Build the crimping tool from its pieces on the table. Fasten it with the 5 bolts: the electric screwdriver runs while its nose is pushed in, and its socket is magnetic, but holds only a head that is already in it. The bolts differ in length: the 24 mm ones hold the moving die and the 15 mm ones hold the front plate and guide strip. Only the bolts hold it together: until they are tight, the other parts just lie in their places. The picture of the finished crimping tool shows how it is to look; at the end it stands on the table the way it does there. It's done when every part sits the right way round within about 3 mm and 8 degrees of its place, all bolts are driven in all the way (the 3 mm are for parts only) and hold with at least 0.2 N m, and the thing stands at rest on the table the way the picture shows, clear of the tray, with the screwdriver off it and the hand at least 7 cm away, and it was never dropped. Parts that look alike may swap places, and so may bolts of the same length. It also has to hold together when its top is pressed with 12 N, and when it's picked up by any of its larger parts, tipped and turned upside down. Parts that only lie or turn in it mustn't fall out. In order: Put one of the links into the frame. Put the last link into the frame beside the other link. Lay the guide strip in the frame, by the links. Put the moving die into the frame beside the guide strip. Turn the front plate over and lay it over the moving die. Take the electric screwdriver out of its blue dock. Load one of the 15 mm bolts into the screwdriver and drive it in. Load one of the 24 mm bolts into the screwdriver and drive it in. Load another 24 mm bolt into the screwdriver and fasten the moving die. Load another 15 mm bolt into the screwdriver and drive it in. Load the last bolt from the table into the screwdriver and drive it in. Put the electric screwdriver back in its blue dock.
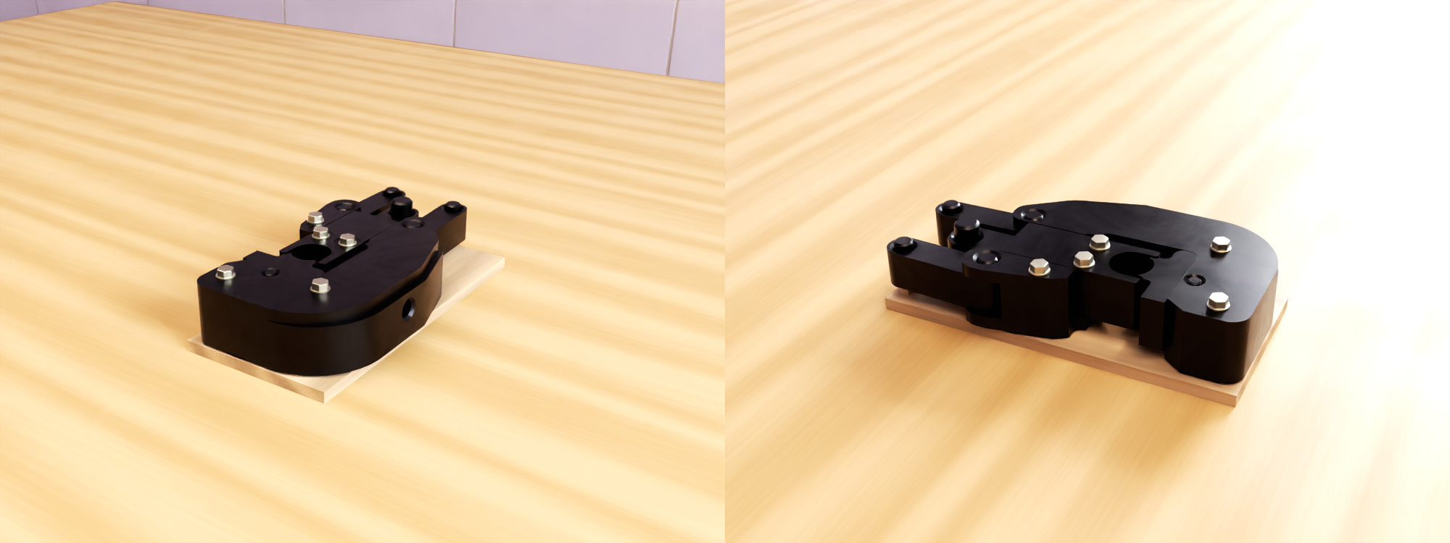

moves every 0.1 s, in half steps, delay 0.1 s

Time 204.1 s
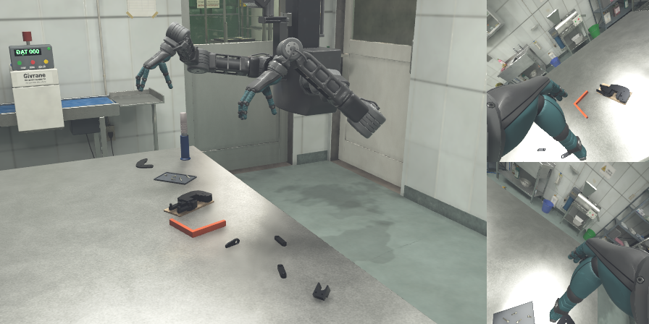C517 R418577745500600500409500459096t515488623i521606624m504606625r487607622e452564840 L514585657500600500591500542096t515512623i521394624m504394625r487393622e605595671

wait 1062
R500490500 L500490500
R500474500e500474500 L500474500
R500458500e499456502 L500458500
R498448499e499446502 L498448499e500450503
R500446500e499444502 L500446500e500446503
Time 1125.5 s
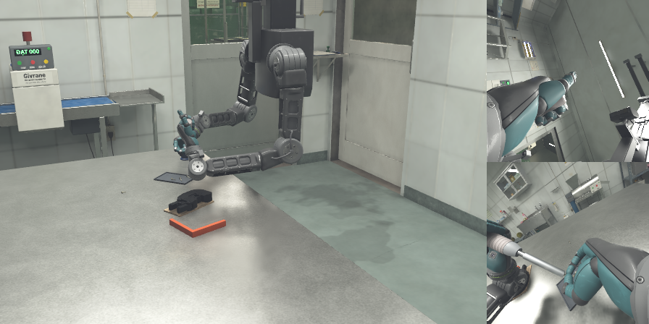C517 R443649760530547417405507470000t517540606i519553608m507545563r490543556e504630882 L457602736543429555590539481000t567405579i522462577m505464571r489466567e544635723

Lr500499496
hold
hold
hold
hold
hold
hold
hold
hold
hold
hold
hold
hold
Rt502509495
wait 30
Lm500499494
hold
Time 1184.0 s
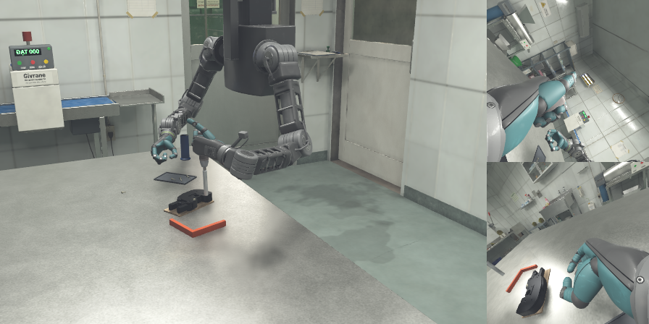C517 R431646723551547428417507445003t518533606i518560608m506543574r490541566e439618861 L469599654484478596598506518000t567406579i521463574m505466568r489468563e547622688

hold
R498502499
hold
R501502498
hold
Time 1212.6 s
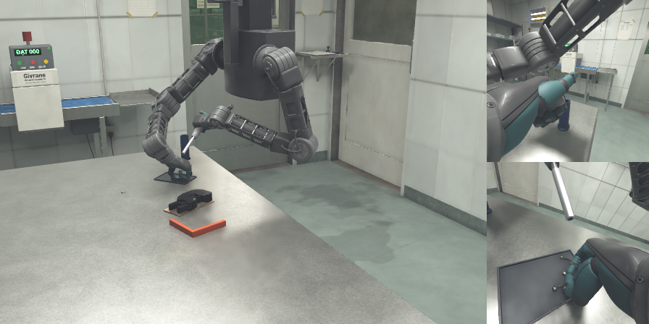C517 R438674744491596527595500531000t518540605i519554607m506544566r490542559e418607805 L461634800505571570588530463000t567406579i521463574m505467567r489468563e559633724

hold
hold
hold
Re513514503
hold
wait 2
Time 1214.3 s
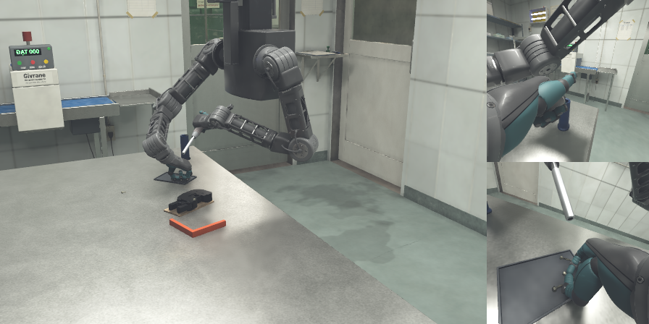C517 R438674744491596527595500531000t518540605i519554607m506544566r490542559e420609805 L461634800505571570588530463000t567406579i521463574m505467567r489468563e559633724

hold
hold
hold
hold
hold
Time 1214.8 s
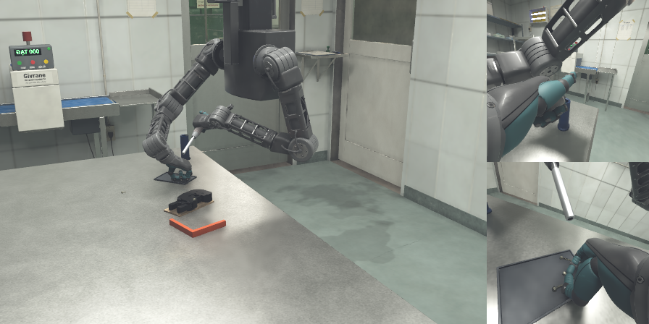C517 R438674744491596527595500531000t518540605i519554607m506544566r490542559e421611806 L461634800505571570588530463000t567406579i521463574m505467567r489468563e559633724

Rt500502500
hold
R500492500
R500474500502500501500e482482500
R496464499506508502500t501503499i501496498e471470496
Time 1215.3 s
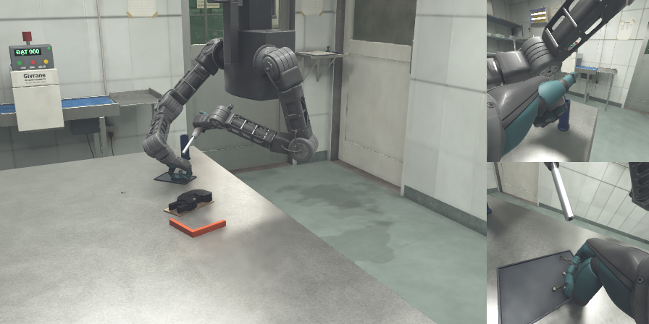C517 R438673744491596527595500531000t518540605i519554607m506544566r490542559e421610806 L461634800505571570588530463000t567406579i521463574m505467567r489468563e559633724

R490470496511518502500r500500499e477470490
R491480495517526502500t501504498i501495497m500501499r500501498e482472487
R492486493519530503500m500501498e485472484
R490488494519532503500r500501498
R487490494519532503500m500500498
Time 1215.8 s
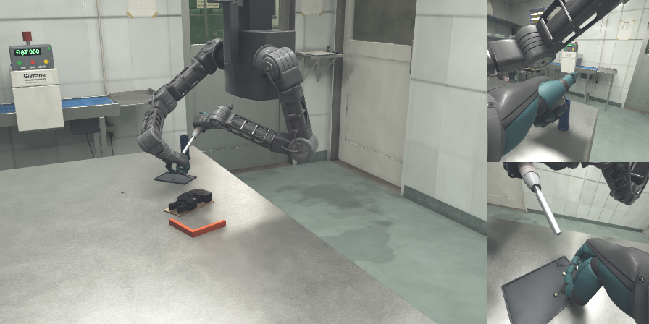C517 R436666743495592539599500514000t518540606i519554607m506545565r490542557e415603803 L461634800505571570588530463000t567406579i521463574m505467567r489468563e559633724

R487490494520532501500
R487490491520532504500
R485490490520532504500
R484488488519532503500
R483488486519530503500
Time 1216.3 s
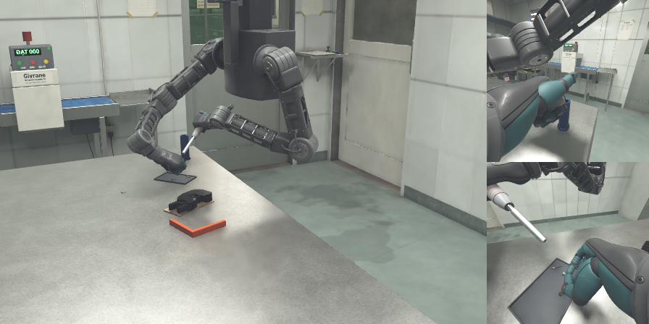C517 R433663742506583555599503484000t518540606i519554607m507545563r490543556e415602801 L461634800505571570588530463000t567406579i521463574m505467567r489468563e559633724

R483488486517530505500
R485490487514526505500
R489494491511518502500
R495496493507510501500r500500499
hold
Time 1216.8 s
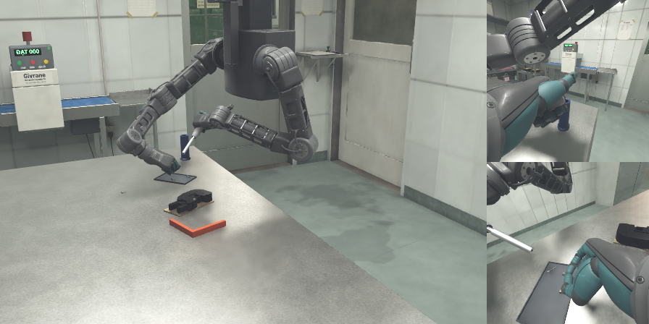C517 R430660739519574564591510461000t518540606i519554607m507545563r490543556e416600798 L461634800505571570588530463000t567406579i521463574m505467567r489468563e559633724

hold
hold
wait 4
Rt501507496i502492495r500500501
Rt501510495i502490494
hold
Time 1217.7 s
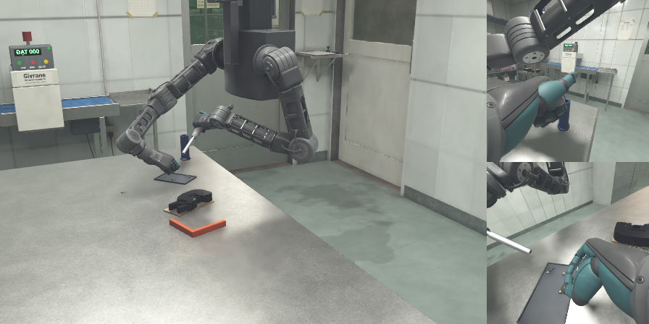C517 R430659738520574565591511459000t518540606i520554607m507545563r490543556e416600798 L461634800505571570588530463000t567406579i521463574m505467567r489468563e559633724

hold
Ri501490493
Rr500500499
hold
hold
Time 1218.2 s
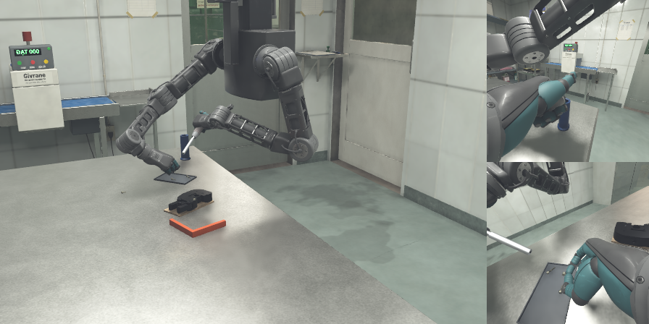C517 R430659738520574565591511459000t518541606i519554608m506545563r490543556e416600798 L461634800505571570588530463000t567406579i521463574m505467567r489468563e559633724

hold
hold
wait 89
Ri502489492
hold
hold
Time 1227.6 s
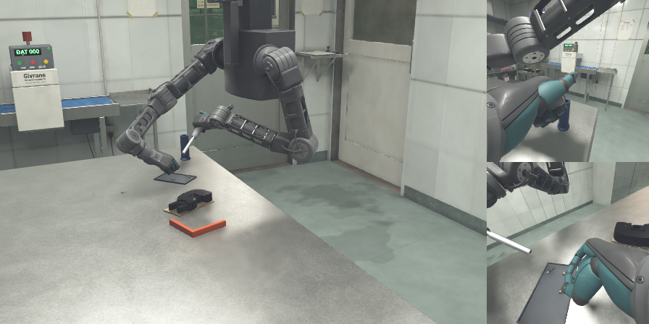C517 R430659738520574565591511459000t518541606i519554608m506545563r490543555e416600798 L461634800505571570588530463000t567406579i521463574m505467567r489468563e559633724

hold
hold
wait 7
Rt502509495
hold
hold
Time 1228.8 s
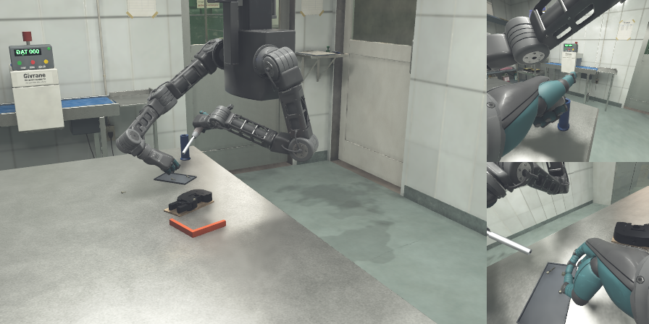C517 R430659738520574565591511459000t518541606i521554608m506545563r490543555e416600798 L461634800505571570588530463000t567406579i521463574m505467567r489468563e559633724

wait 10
L500500497498502499500
L495504490495504493500
Ri501489492 L493508483494506489500
L490508481493508486500
L490508481493510486500
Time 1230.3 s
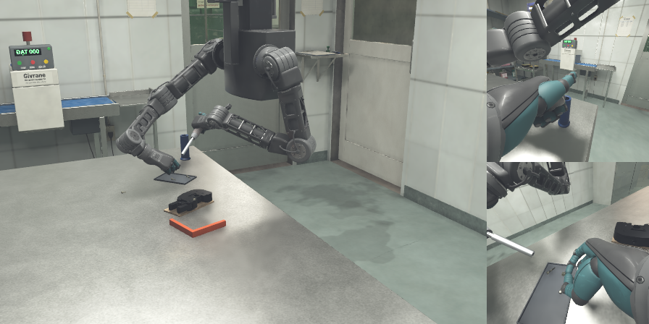C517 R430659738520574565591511459000t518541606i519554608m506545563r490543555e416600798 L460636798512572568588524460000t567406579i521463574m505467567r489468563e554634723

Ri502490492 L490510481493510486500e459508474
L493510481492510485500e455506458
L496510478492510485500e453502454
Ri501489492 L494510476492510485500
L493510478493510483500
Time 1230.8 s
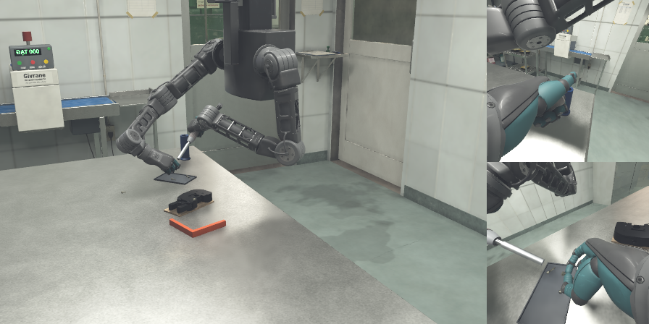C517 R430659738520574565591511459000t519541606i521554608m506545563r490543555e416600798 L459639792528573562587509451000t567406579i521463574m505467567r489468563e543635714

L493508481495508485500
Ri502490493 L493506483494506489500
R500500500 L495506488495506493500m500498495
hold
Ri501489492 L498500499
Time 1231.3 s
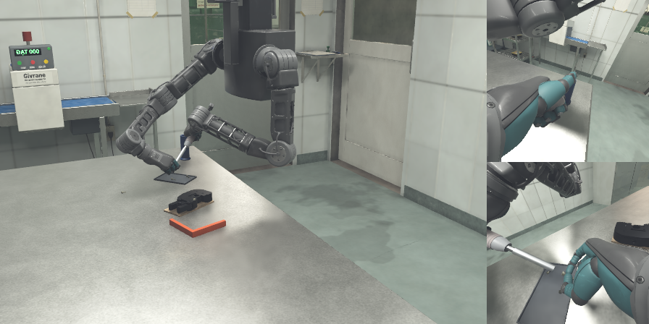C517 R430659738520574565591511459000t519541606i521554608m506545563r490543555e416600798 L458641787540572557584498445000t567406579i521463574m505467567r489468563e537635712

hold
Rt502509496
Ri502490492
hold
hold
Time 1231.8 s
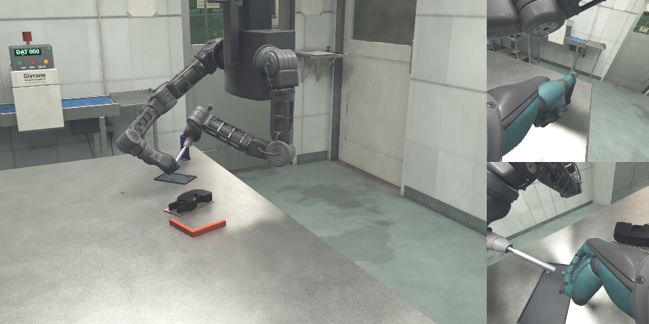C517 R430659739520574565591511459000t519540606i519554608m506545563r490543555e416600798 L458641787540572557583497445000t567406579i521463574m505467567r489468563e537635712

hold
Ri501489492
hold
hold
hold
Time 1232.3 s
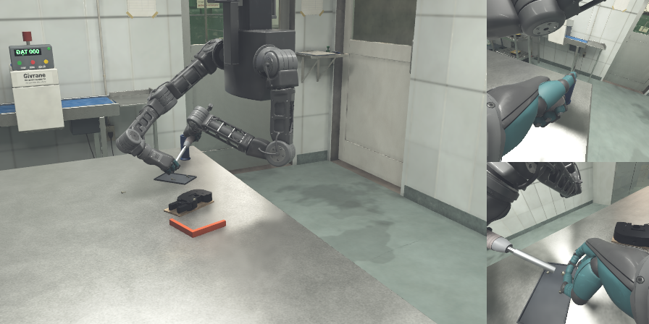C517 R430659739520574565591511459000t519541606i520554608m506545563r490543555e416600798 L458641787540572557583497445000t567406579i521463574m505467567r489468563e537635712

Rt501509495
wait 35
Rt500509496
hold
hold
hold
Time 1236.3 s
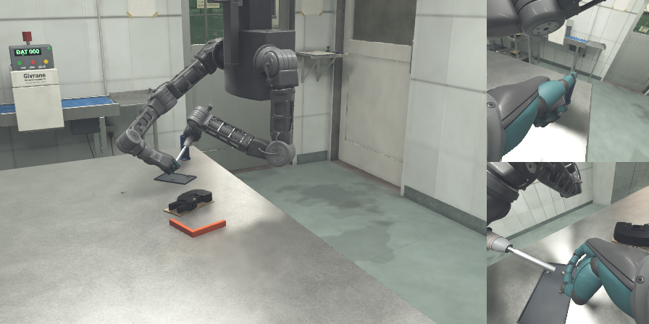C517 R430659739520574565591511459000t519541606i520554608m506545563r490543555e416600798 L458641787540572557583497445000t567406579i521463574m505467567r489468563e537635712

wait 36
Ri501489491
hold
hold
hold
hold
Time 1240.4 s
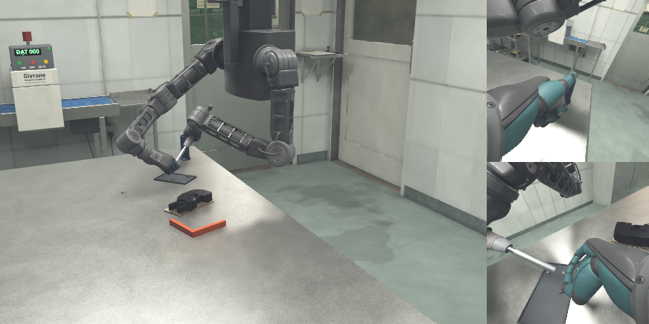C517 R430659739520574565591511459000t519541606i519554608m506545563r490543555e416600798 L458641787540572557583497445000t567406579i521463574m505467567r489468563e537635712

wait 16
L497498497498500499500
L495496493500500497500
L494494492500500497500
L492494493498500496500
L491494492498498496500e485498487
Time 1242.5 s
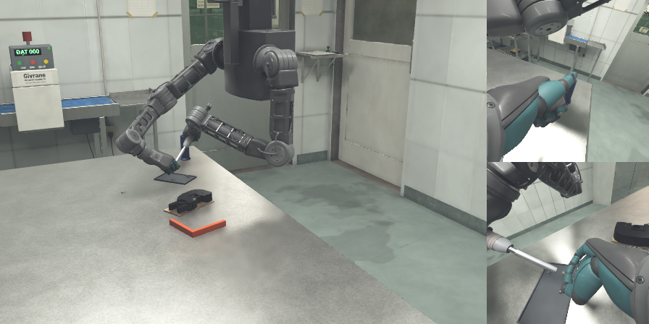C517 R430659739520574565591511459000t519541606i519554608m506545563r490543555e416600798 L457640786542571557583496445000t567406579i521463574m505467567r489468563e535635712

Re494494500 L491496492498498496500
L494498492e486496480
L494500495e489494477
L495502496
R500500500 L497502497
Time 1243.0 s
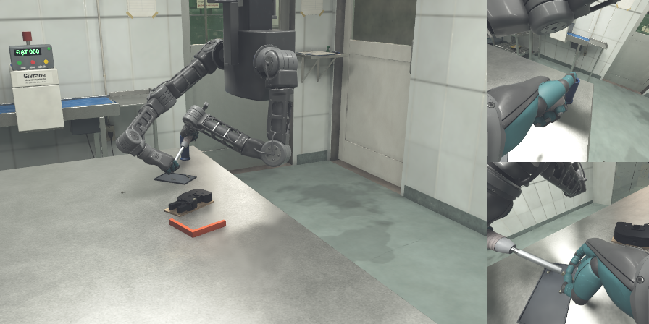C517 R429659739520574565591511459000t519541606i519554608m506545563r490543555e415599798 L455640785543570557584493446000t567406579i521463574m505467567r489468563e532634708

hold
L498500499
hold
L500502497
hold
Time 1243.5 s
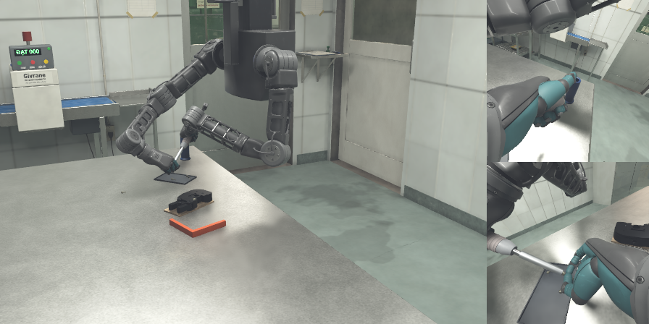C517 R429659739520574565591511459000t519541606i519554608m506545563r490543555e415599798 L455640784543570557584493445000t567406579i521463574m505467567r489468563e532634707

L500500497
L498498496
L497498497
hold
L497500500i500500495
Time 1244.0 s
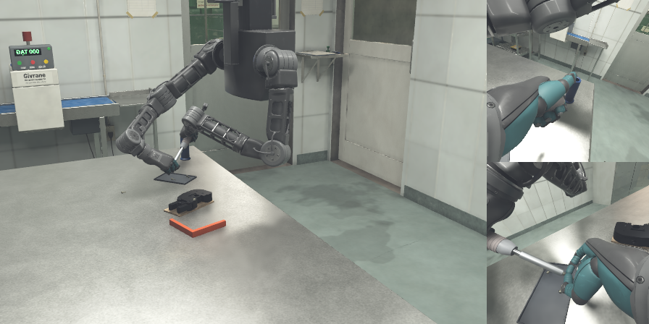C517 R429659738520574565591511459000t518541606i519554608m506545563r490543555e415599798 L454640784543570557583493445000t567406579i521463574m505467567r489468563e532634707

L498500499
L500502497
hold
L500502497m500498495
L498504496
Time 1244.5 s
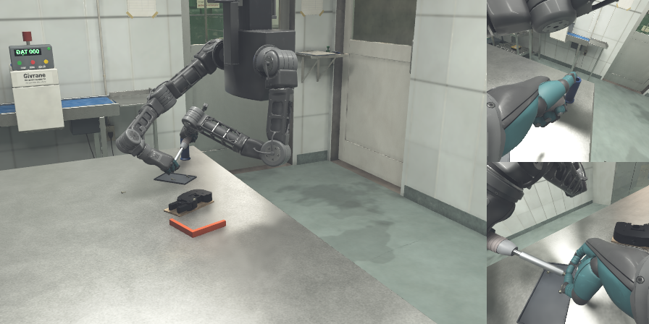C517 R429659738520574565591511459000t518541606i519554608m506545563r490543555e415599798 L455641784543570557583493445000t567406579i521464574m505467567r489468563e532634707

hold
L497502497r500498496
hold
hold
hold
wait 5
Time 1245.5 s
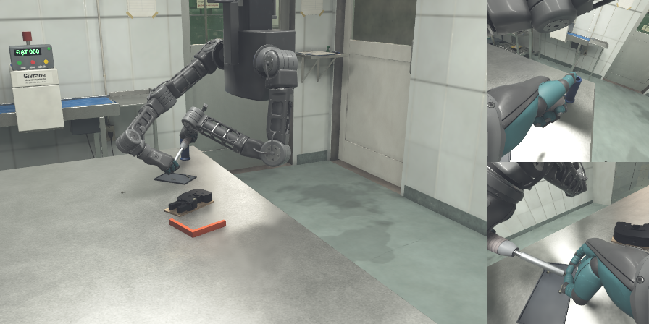C517 R429659738520574565591511459000t518541606i519554608m506545563r490543555e415599798 L454641784543570557583493445000t567406579i521464573m505467567r489468563e532634707

hold
Lm500498495
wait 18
Rt503508495
hold
hold
Ri502489492
Rt502509496
hold
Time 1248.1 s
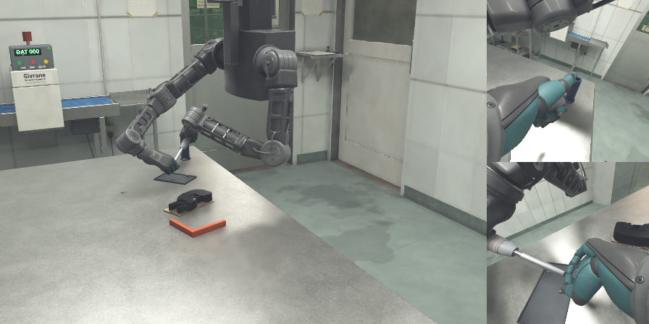C517 R429659738520574565591511459000t518540606i519554608m506545563r490543555e415599798 L454641784543570557583493445000t567406579i521464573m505467567r489468563e532634707

hold
hold
hold
hold
hold
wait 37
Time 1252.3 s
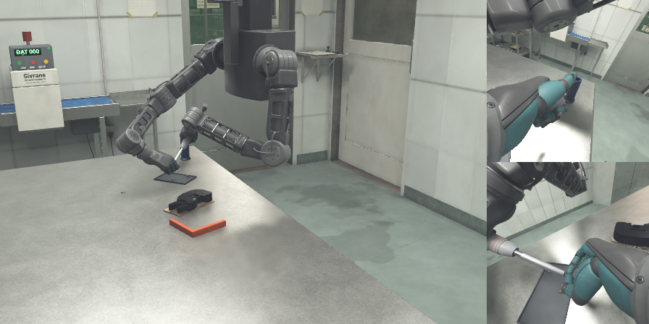C517 R429659738520574565591511459000t518540606i519554608m507545563r490543555e415599798 L454641784543570557583493445000t567406579i521464573m505467567r489468563e532634707

hold
hold
L500500500500500500500
hold
hold
Lm500498495r500498496
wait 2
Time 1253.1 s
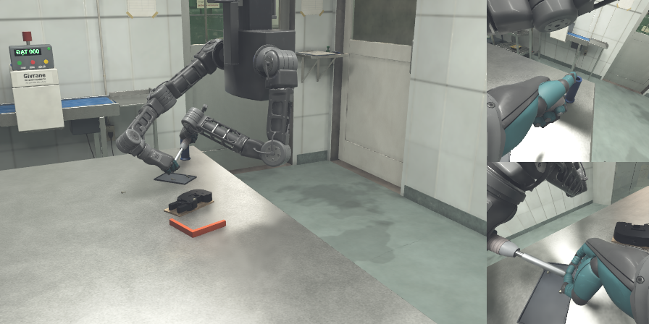C517 R429659739520574565591511459000t518541606i519554608m507545563r490543555e415599798 L454641784543569557583493445000t567406579i521464573m505467567r489469562e532634707

hold
hold
hold
hold
hold
hold
hold
hold
hold
hold
hold
hold
hold
hold
hold
Rt501509495
hold
hold
hold
hold
hold
hold
hold
hold
hold
hold
hold
hold
hold
hold
hold
hold
hold
hold
hold
hold
hold
hold
hold
hold
hold
hold
hold
hold
hold
hold
hold
hold
hold
hold
hold
hold
hold
hold
hold
hold
hold
hold
Rt500509495
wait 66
Rt500505498i501494497
Rt501500500i500499500
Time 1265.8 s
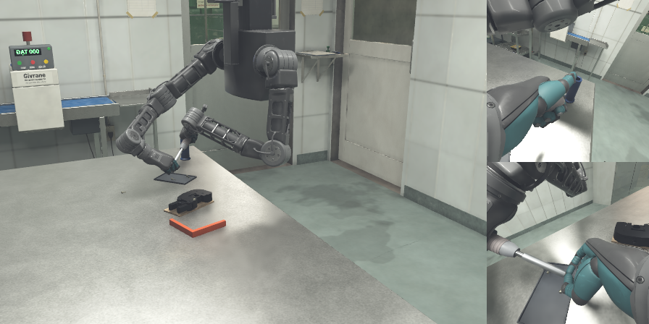C517 R429659739520574565591511459000t518541606i519554608m507545563r490543555e415599798 L454641784543569557583493445000t567406579i521464573m505467566r489469562e532634707

Rt500498500i500502500
Rt500495500i500504499
Ri500504499
hold
Rm500499504r500498504
